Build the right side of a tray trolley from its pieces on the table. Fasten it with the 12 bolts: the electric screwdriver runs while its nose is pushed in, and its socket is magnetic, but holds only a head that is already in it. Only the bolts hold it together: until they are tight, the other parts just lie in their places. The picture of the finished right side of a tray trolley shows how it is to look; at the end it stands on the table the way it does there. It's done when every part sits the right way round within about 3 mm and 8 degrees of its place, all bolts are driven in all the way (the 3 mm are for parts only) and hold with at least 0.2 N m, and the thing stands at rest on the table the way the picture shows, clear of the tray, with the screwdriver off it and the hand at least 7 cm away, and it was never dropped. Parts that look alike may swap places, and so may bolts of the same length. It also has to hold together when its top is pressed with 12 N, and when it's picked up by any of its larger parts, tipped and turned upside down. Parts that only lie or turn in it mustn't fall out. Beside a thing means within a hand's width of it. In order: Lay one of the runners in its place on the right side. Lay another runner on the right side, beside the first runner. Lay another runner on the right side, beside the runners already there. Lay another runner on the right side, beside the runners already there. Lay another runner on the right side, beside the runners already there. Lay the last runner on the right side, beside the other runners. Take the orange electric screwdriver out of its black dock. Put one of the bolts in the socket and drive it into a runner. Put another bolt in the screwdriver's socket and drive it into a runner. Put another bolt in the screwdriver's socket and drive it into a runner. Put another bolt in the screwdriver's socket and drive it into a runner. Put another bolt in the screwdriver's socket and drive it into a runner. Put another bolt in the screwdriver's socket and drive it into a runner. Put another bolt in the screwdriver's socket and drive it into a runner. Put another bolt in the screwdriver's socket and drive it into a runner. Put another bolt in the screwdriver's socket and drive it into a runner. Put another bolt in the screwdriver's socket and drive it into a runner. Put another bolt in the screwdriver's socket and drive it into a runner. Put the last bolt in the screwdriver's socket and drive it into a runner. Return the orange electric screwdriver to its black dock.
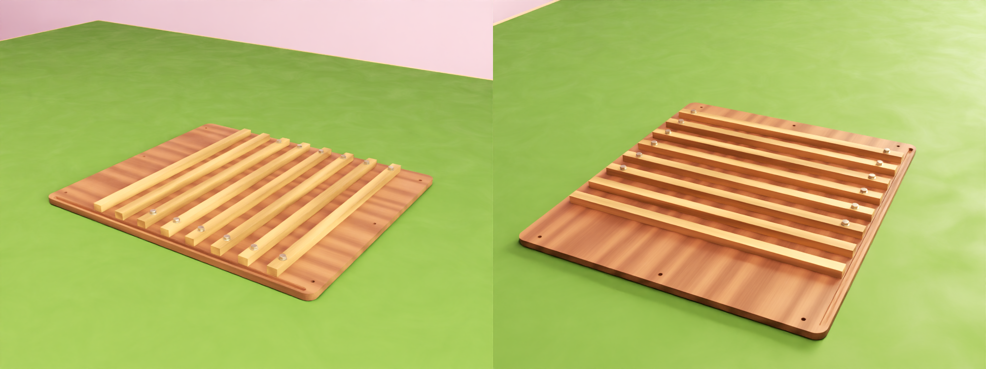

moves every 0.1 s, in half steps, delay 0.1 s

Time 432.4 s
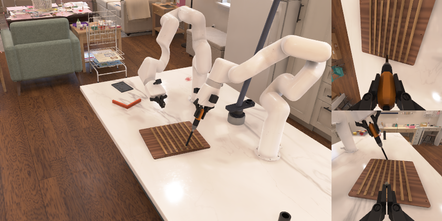C530 R498718647543537417411500454002e533612721 L543702593466592483582538542027e664617590

L480454522502500494500
L466444533504498491500
L458442541506498487500
L452442551506500485500
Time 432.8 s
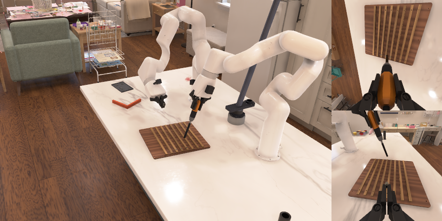C530 R498718647543537417411500454002e533612721 L537692598471594485584533543027e660615591

L446440555508500486500
L445440557508500486500
L445438557508500486500
L446440555509500484500
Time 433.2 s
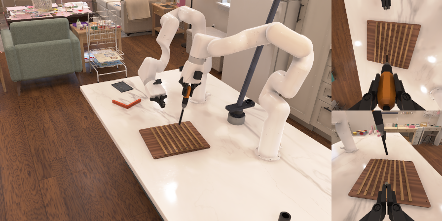C530 R498718647543537417411500454002e533612721 L526679610481598490587521544027e643610589

L442438558509500484500
L444440554508500486500
L447442558508502486500
L447450562507502488500
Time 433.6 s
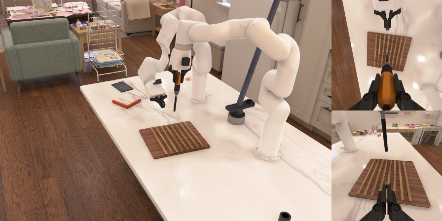C530 R498718647543537417411500454002e533612721 L515667622492600496589509546027e621609585

L447466566504500491500
L450484570502500494500
L457500569503500497500
L468512558
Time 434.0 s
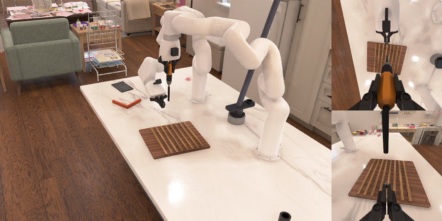C530 R498718647543537417411500454002e533612721 L504661636499600499589501545027e598617585

L477514547
L487510529
L492506514
L496504505
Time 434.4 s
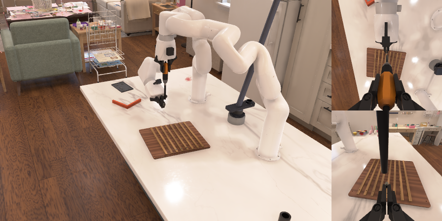C530 R498718647543537417411500454002e533612721 L500664644499600500589501545027e589623589

hold
hold
hold
hold
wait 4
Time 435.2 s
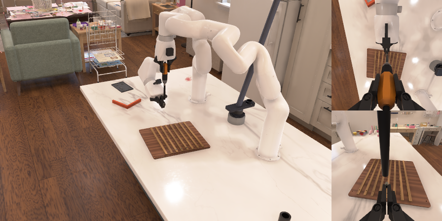C530 R498718647543537417411500454002e533612721 L500665644499600500589501545027e588623589

hold
hold
L500498500
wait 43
L500500500
L500506500
L498512499
L498518499
L496520498
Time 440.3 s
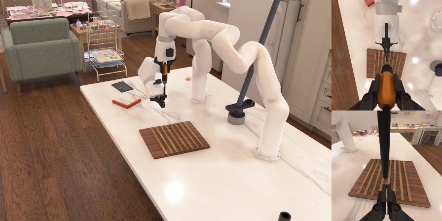C530 R498718647543537417411500454002e533612721 L499666644499600500589501545027e588623589

L498516499
L500512500
L500506500
hold
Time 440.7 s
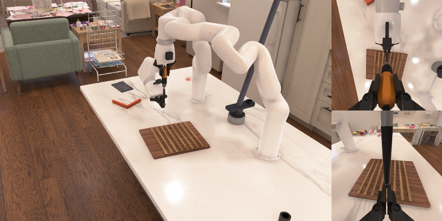C530 R498718647543537417411500454002e533612721 L499670644499600500589501545027e589622588

L500502500
L500502500500494500500
L500502500500468500500
R500498500 L500502500500440500500
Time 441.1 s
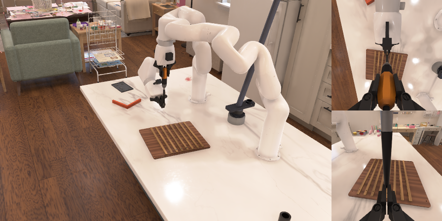C530 R498718647543537417411500454002e533612721 L499671644499600500588501547027e589622588

L500500500500418500500
L500500500500414500500
L498500499500430500500
L500498500499464502500
